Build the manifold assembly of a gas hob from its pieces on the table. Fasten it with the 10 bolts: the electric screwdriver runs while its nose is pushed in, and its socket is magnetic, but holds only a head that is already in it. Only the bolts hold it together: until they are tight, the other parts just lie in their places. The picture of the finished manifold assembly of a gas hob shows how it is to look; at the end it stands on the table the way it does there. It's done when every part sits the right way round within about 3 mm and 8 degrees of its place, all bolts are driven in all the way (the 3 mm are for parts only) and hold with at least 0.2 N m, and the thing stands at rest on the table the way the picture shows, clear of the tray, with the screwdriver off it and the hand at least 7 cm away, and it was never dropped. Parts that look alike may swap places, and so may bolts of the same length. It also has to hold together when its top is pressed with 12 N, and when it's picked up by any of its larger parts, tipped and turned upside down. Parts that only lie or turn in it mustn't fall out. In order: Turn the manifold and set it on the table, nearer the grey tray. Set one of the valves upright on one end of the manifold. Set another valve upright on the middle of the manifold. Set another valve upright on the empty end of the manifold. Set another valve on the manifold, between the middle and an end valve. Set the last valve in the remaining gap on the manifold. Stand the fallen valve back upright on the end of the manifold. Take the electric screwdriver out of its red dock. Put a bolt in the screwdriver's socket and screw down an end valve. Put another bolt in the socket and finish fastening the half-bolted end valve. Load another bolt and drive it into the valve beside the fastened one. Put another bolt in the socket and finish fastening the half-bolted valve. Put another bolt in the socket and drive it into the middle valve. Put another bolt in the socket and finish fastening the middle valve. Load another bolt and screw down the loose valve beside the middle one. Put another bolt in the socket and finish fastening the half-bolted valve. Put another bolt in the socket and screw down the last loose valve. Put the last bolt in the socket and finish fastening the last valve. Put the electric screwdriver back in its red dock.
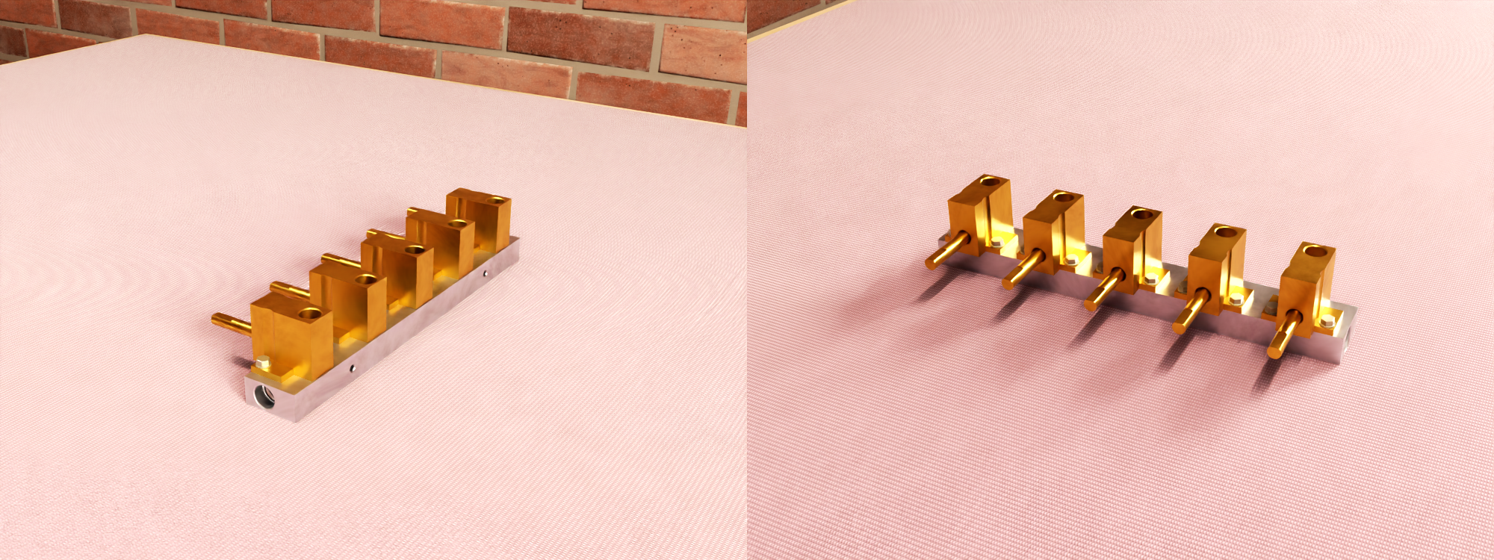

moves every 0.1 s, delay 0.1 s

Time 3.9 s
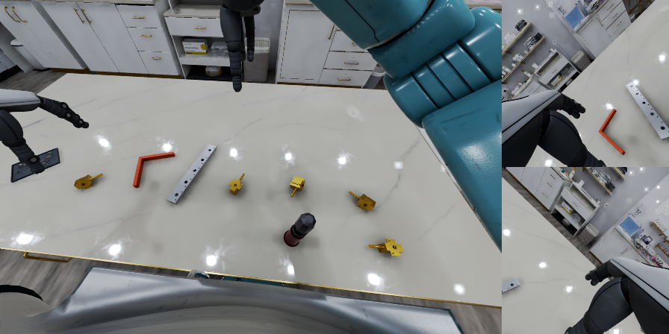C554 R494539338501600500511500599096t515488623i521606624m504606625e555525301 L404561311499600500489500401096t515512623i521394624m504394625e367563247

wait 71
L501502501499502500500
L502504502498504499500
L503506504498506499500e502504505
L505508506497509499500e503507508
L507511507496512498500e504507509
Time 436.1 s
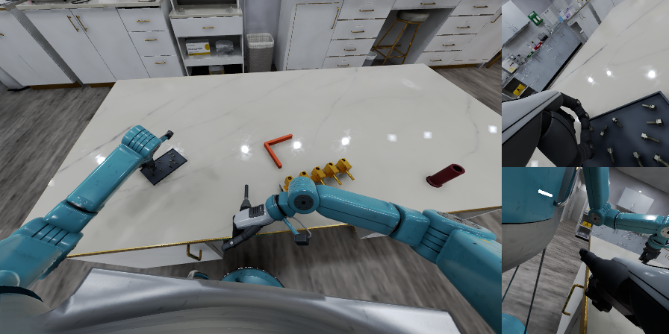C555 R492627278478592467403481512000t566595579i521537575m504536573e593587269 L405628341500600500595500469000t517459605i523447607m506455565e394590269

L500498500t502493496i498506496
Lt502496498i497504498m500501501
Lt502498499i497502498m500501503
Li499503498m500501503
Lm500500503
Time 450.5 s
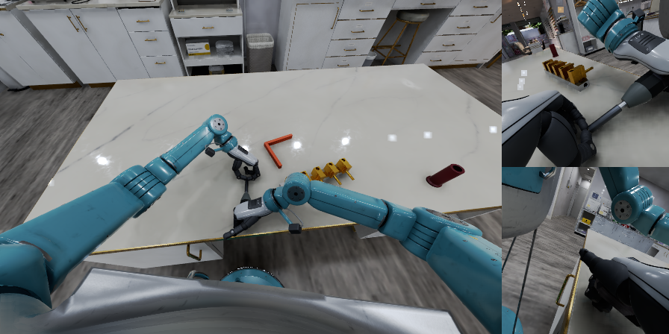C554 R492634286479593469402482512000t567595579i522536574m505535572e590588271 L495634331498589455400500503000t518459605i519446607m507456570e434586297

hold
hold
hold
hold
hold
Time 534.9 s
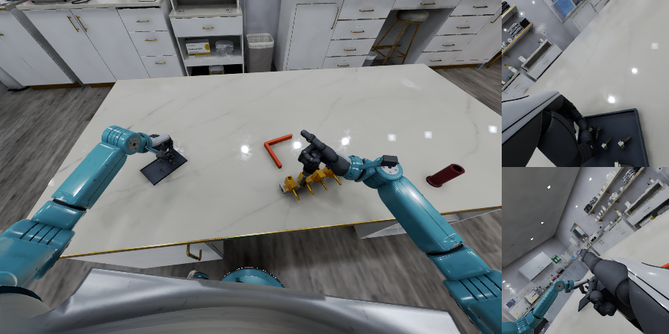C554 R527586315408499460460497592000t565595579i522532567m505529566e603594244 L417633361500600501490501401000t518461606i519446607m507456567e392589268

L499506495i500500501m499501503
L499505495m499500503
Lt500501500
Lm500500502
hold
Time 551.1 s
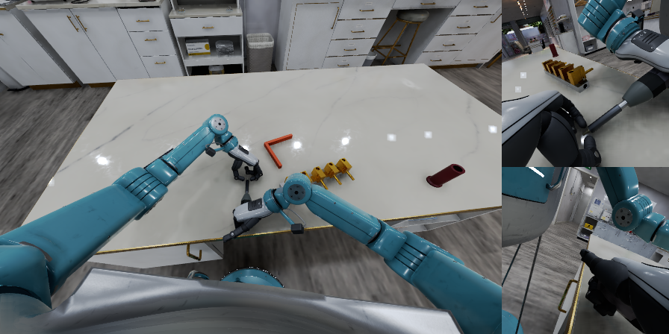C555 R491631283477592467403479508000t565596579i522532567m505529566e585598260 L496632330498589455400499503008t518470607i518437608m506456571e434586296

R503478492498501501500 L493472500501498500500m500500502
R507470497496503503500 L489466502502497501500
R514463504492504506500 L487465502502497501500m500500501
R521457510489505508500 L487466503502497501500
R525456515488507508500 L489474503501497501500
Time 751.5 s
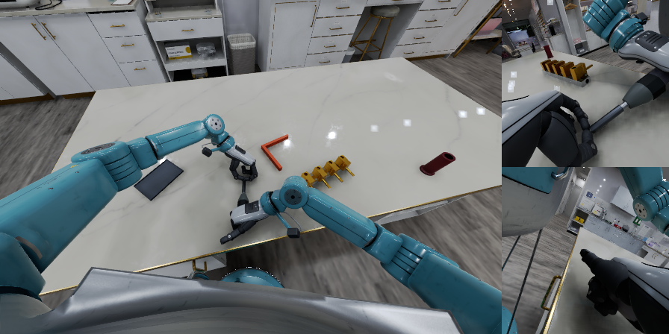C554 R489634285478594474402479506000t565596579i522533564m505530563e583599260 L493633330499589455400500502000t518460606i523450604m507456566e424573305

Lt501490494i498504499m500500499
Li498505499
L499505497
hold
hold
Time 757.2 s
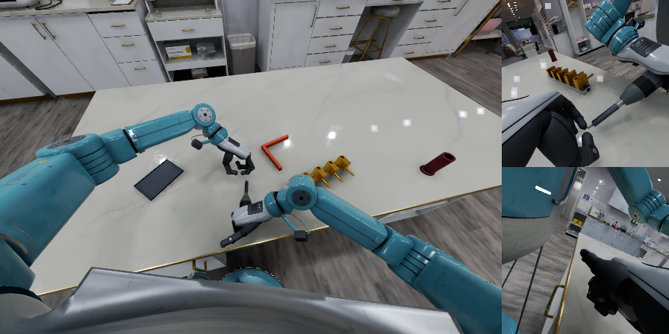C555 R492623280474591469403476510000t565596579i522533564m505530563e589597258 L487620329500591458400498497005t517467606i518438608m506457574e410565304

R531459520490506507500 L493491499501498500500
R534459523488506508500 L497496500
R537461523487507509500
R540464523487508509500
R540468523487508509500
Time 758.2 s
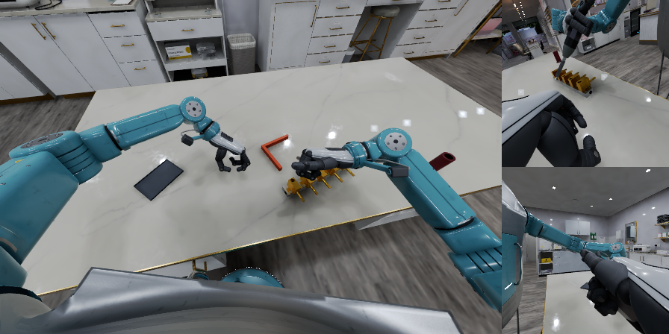C555 R530586302437556446423461550000t565596579i522533564m505530563e608585254 L485616329501591459400498494007t518469607i518437608m506457574e407564303

R542478521486508509500
R541479522487508509500
R539480522487508509500
R538482522486509509500
R538485522486509509500e505491503
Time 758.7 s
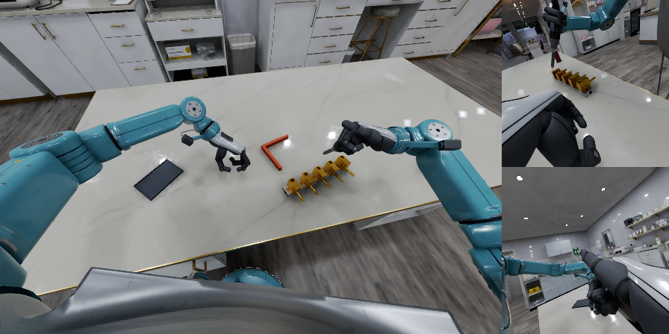C555 R551573314421529446439464571000t565596579i522533564m505530563e611581254 L485616329501591459400498494007t518469607i518437608m506457574e407564303

R537487524486508509500 L500500499
R536489525487508509500
R535493524487508510500e495500510
R537497524486508510500
R538501524486508509500e492499514
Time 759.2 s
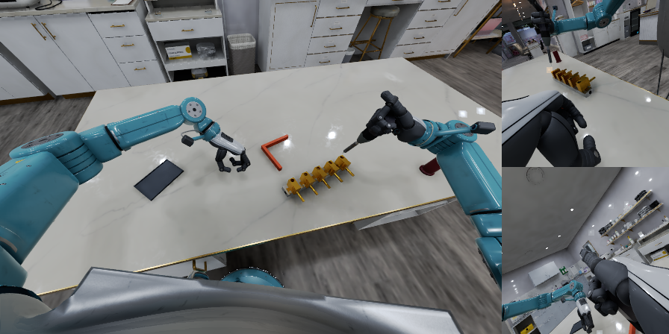C555 R571567326410500456457474587000t565596579i522533564m505530563e611579259 L485616328500591459400498494007t518469607i518437608m506457574e407564303

R534506521488507508500
R526514516490506506500
R517518510493504504500
R509520506496503502500 L500500500
R503517503498501501500
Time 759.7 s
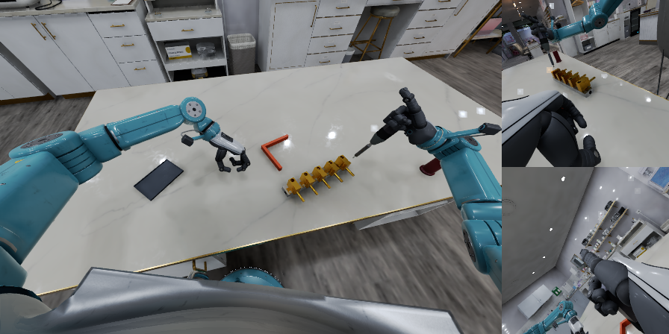C555 R585572336407481468470486594000t565596579i522533564m505530563e607578265 L485616328500591459400498494007t518469607i518437608m506457574e407564303

R500511502
R499505501500500499500
R499502500
hold
hold
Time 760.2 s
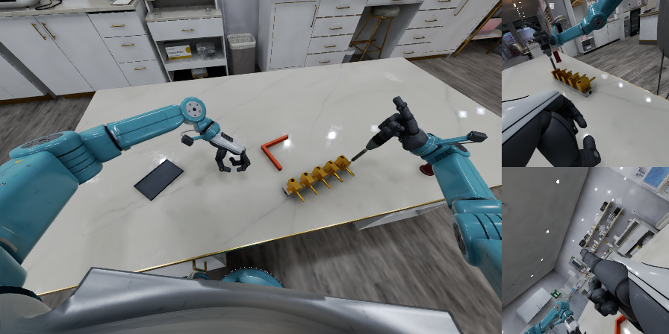C555 R585576336407480469471488595000t565596579i522533564m505530563e606578267 L485616329500591459400498494007t518469607i518437608m506457574e407564303

hold
hold
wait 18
R498502500
R497504500500500500500
R496506500
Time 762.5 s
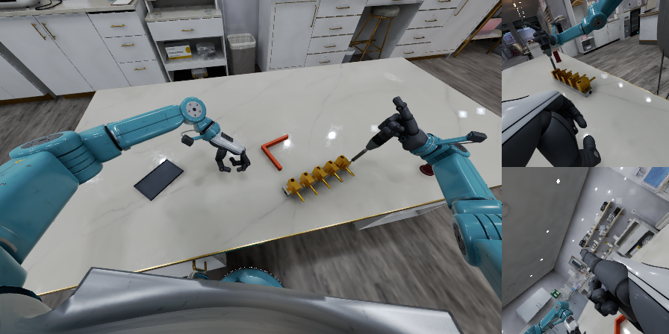C555 R585577336407480469471488595000t565596579i522533564m505530563e605578267 L485616329500591459400498494007t518469607i518437608m506457574e407564303

R496506500500499501500
R496505499
R498503499
R500502499
R502501499
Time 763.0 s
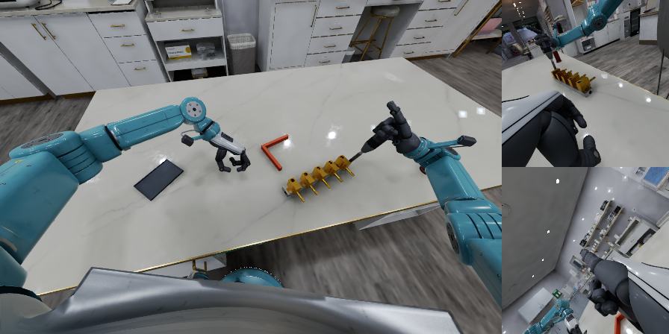C555 R584579336408478468470488595000t565596579i522533564m505530563e604579267 L485616329500591459400498494007t518469607i518437608m506457574e407564303

R502500499
R502500499500500499500
R498500500500500497500
R494501500500500494500
R488502501500500491500
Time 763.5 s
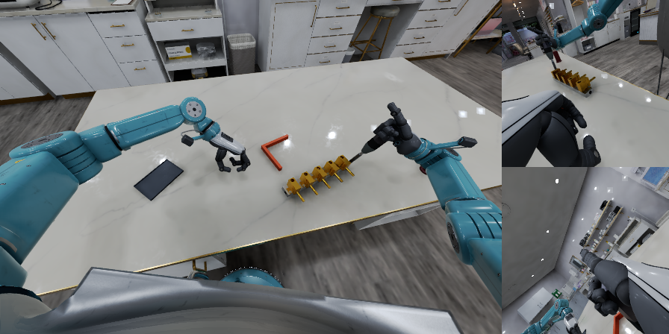C555 R584580336407480468470489595000t565596579i522533564m505530563e605579267 L485616329500591459400498494007t518469607i518437608m506457574e407564303

R483502502500500489500
R481501502500500488500
R482501501500500488500
R485501500500500491500
R489501500500501494500
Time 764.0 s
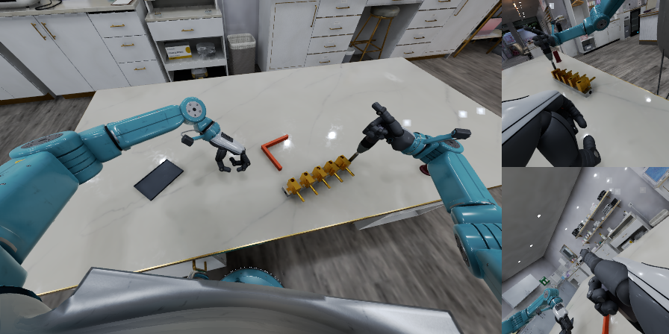C555 R575582337405497468468495595000t565596579i522533564m505530563e607581262 L485616329500591459400498494007t518469607i518437608m506457574e407564303

R494500501500501496500
hold
R500499500
hold
hold
hold
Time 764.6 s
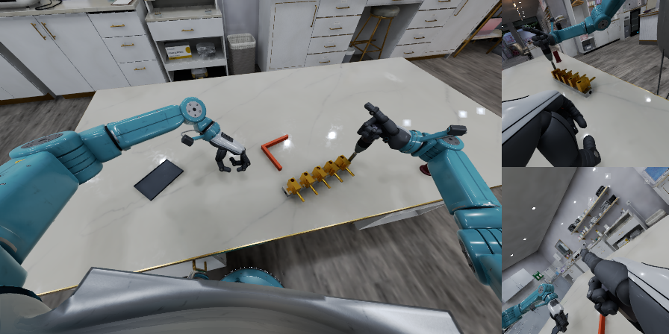C555 R573582337405500469469497595000t565596579i522533564m505530563e608581261 L485616329500591459400498494007t518469607i518437608m506457574e407564303

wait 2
R500500500
R500502500
R500503500
R500503499
R500503499
R500503499
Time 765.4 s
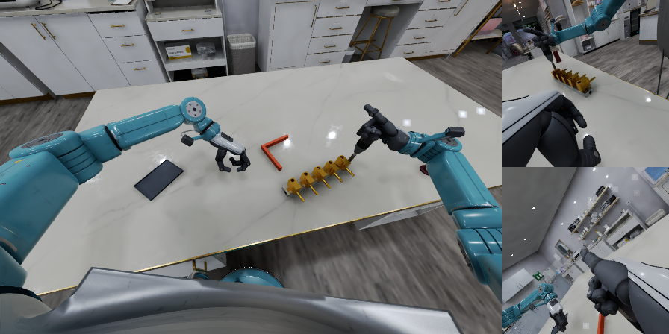C554 R573583337405501469469497595000t565596579i522533564m505530563e607581261 L485616329501591459400498494007t518469607i518437608m506457574e407564303

R500504499
R500505499
R500505500
R500506500
R500506499
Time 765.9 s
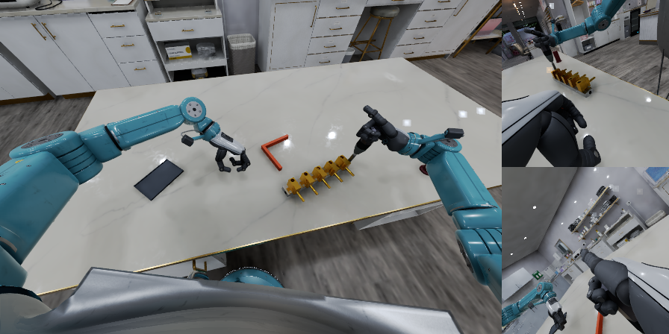C554 R573585337405502469468496595000t565596579i522533564m505530563e607581261 L485616329501591459400498494007t518469607i518437608m506457574e408564303

R500506499
R500506499
R500507500
R499507500
hold
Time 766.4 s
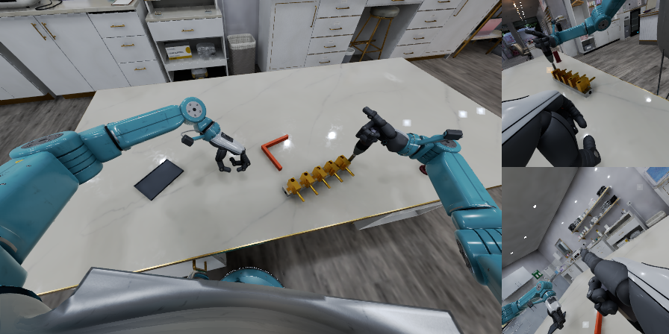C554 R573585337405503468468496595000t565596579i522533564m505530563e607582261 L485616329501591459400498494007t518469607i518437608m506457574e408564303

hold
hold
R500506500
hold
hold
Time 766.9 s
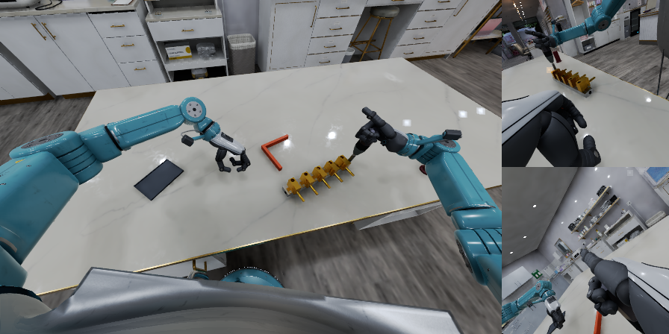C554 R573586337405503468468496595000t565596579i522533564m505530563e607582261 L485616329501591459400498494007t518469607i518437608m506457574e408564303

hold
hold
hold
hold
hold
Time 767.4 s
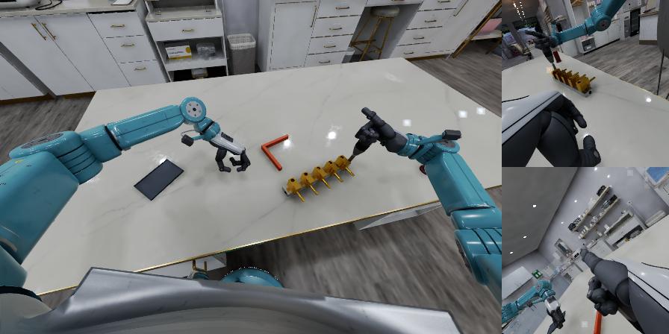C554 R572586337405503468468496595000t565596579i522533564m505530563e607582261 L485616329501591459400498494007t518469607i518437608m506457574e408564303

hold
hold
hold
hold
hold
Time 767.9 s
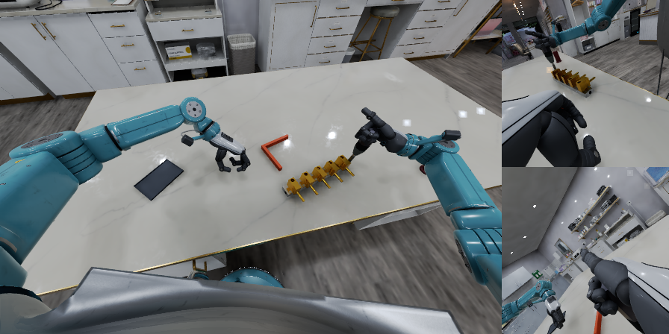C554 R572586337405503468468496595000t565596579i522533564m505530563e607582261 L485616329501591459400498494007t518469607i518437608m506457574e407564303

hold
hold
hold
hold
hold
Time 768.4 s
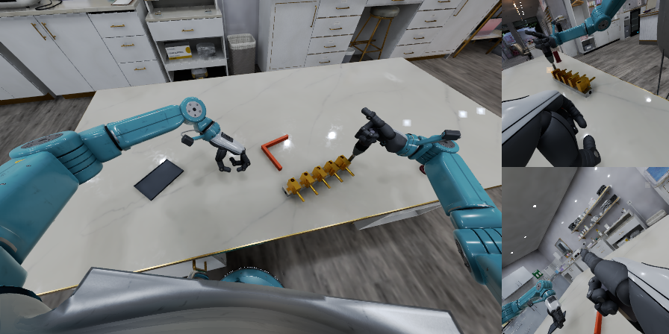C554 R572586337405502468468496595000t565596579i522533564m505529562e607582261 L485616329501591459400498494007t518469607i518437608m506457574e408564303

hold
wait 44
L499499501500499501500
R501502500 L496497501500497501500
R500499500499500501500 L490492501502494501500e485491496
R500495500499500500500 L483485501503491502500
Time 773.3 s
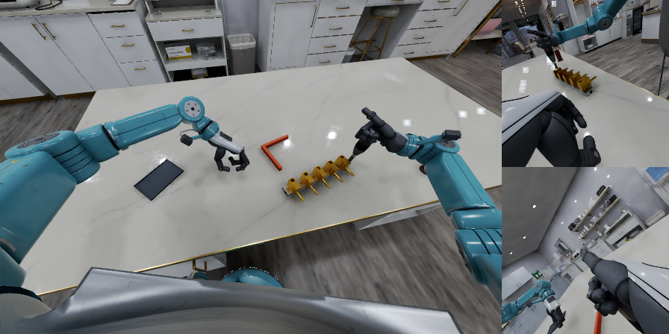C554 R572585337405503468468496595000t565596579i522533564m505529563e607582261 L483615329501592460401497490007t518469607i518437608m506457574e404563302

R499490499500500500500 L476479501504487503500
R497482499501500500500 L472475501504484504500
R493474497501500499500 L468472501505482504500
R487472494 L467472501505482504500
R479472490 L467474501505482504500
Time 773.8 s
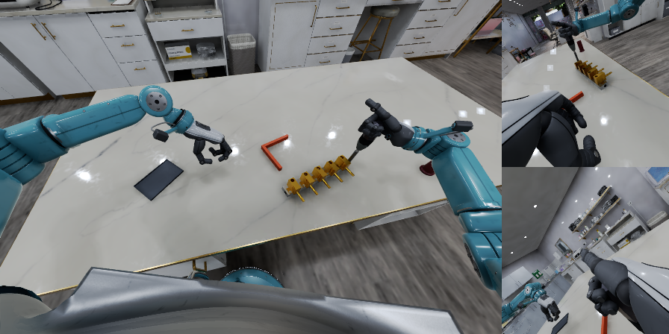C555 R569576335405503468468496595000t565596579i522533564m505529563e610581258 L468602330505595470408493461007t518469607i518437608m506457574e387553293

R469473485e510501482 L468474501505482504500
R461475482499500500500 L468474501505482504500
R456477480 L468474501505482504500
R457479481 L468475501505482504500
R462481483500500500500 L468475500506482504500
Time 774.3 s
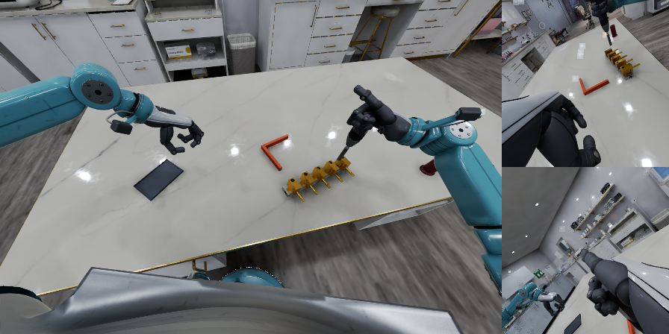C555 R549563326405503468468498595000t565596579i522533564m505529563e613582250 L451588331507598481427492433007t518469607i518437608m506457574e374544279

R470484487 L468475501505482504500
R480488491500500500500 L468474502505482504500
R489492495e503496500 L468474503505482505500
R496496498 L468473504505482505500
L469473503505483504500
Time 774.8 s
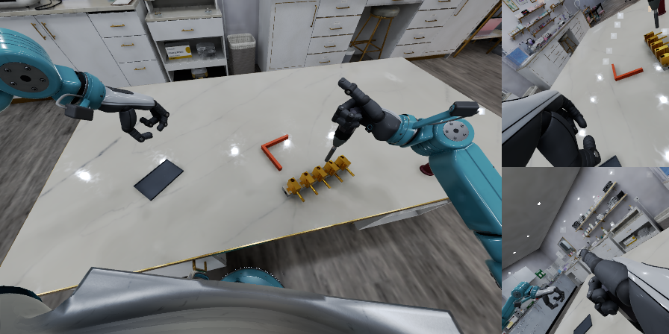C554 R540558322405502468468498595000t565596579i522533564m505530563e614581249 L434574333504600493454496412007t518469607i518437608m506457574e367537267

L471475502505485503500
L477480501504488503500
L485487500502492503500
L491493500501495502500
hold
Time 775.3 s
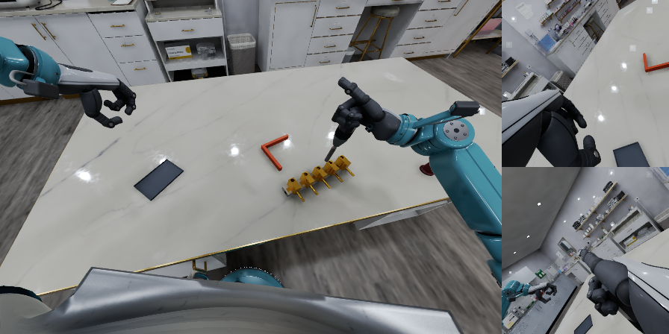C555 R540558322405502468468498595000t565596579i522533564m505529563e614581249 L423565334500600500472500404007t518469607i518437608m506457574e365535262

hold
hold
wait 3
B500498500
B502493500
B504484499
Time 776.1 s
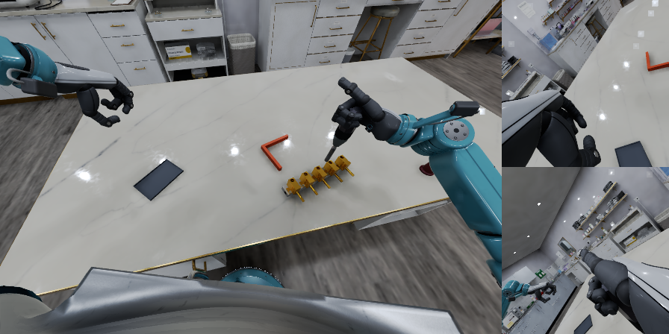C554 R540558322405502468468498595000t565596579i522533564m505530563e614581249 L423565334500600500472500404007t518469607i518437608m506457574e366535262

B507474498
B509466498
B511459498
B513452497
B515445497
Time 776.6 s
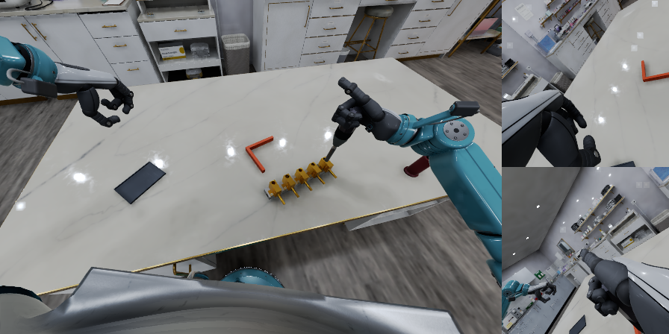C554 R540558322405502468468498595000t565596579i522533564m505530563e614581249 L423565334500600500472500404007t518469607i518437608m506457574e366535262

B516441497
B516437497
B517435496
B517434496
B517434496
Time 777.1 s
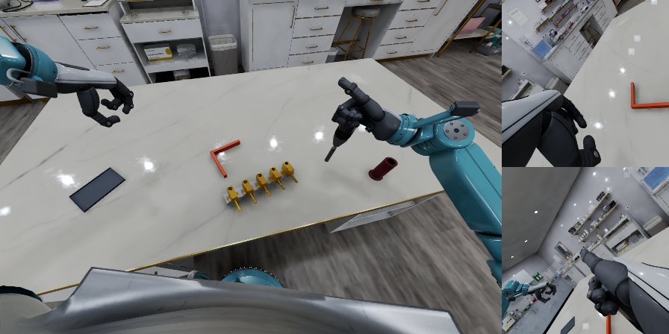C555 R540558322405502468468498595000t565596579i522533564m505529563e614581249 L423565334500600500472500404007t518469607i518437608m506457574e365535262

B517435496
B517437496
B516441497
B514446497
B513452497
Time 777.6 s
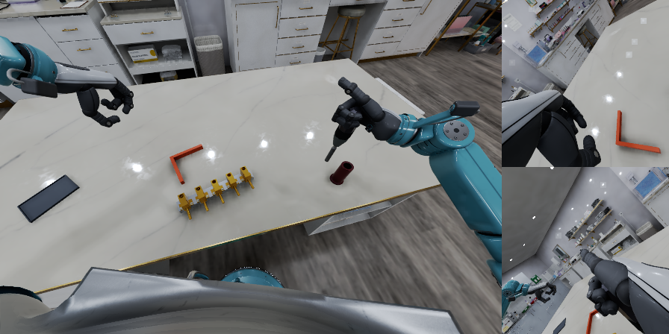C555 R540558322405502468468498595000t565596579i522533564m505529563e613581249 L423565334499600500472500404007t518469607i518437608m506457574e365535262

B511458498
B509466498
B507474498
B505483499
B502492500
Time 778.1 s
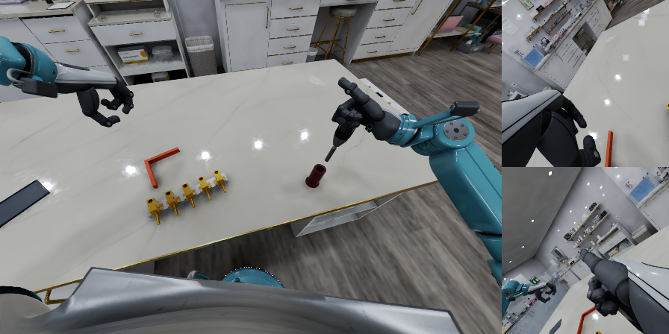C555 R540558322405502468468498595000t565596579i522533564m505529563e613581249 L423565334499600500472500404007t518469607i518437608m506457574e365535262

hold
hold
hold
hold
hold
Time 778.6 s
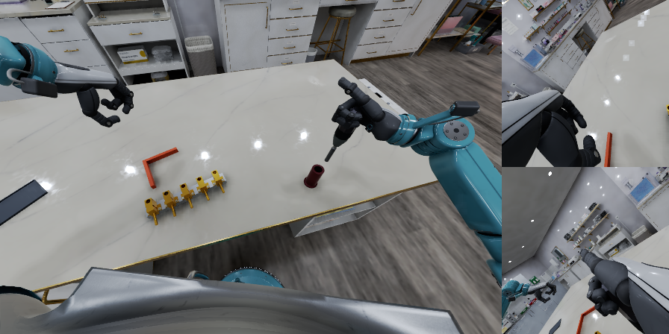C555 R540558322405502468468498595000t565596579i522533564m505529563e614581249 L423565334500600500472500404007t518469607i518437608m506457574e365535262

hold
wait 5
R500502500
R499505499
R498509499
R498513499
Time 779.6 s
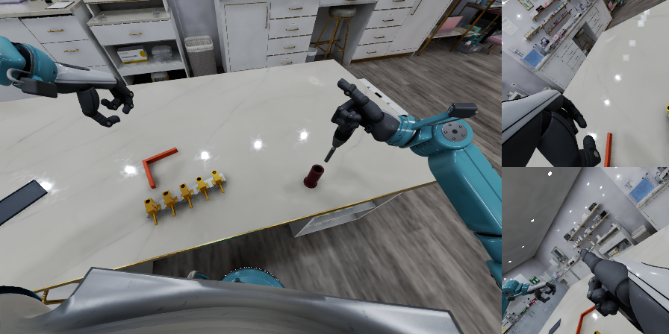C555 R539559322405502468468498595000t565596579i522533564m505529563e613582248 L423565334500600500472500404007t518469607i518437608m506457574e365535262

R498514500
R497512500
R498508500
hold
hold
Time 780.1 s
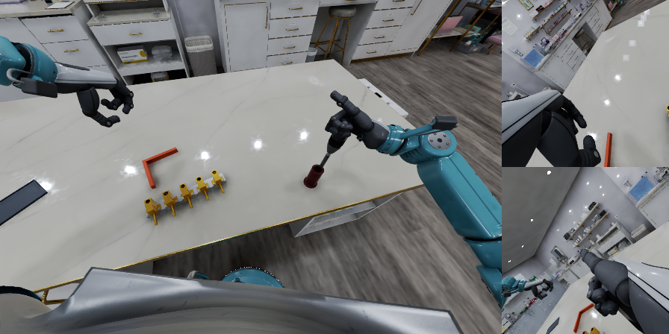C555 R538565322405502468468498595000t565596579i522533564m505529563e612584247 L423565334500600500472500404007t518469607i518437608m506457574e365535262

hold
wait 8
R499500499
R499501499
R498502499
R497503499501499500500
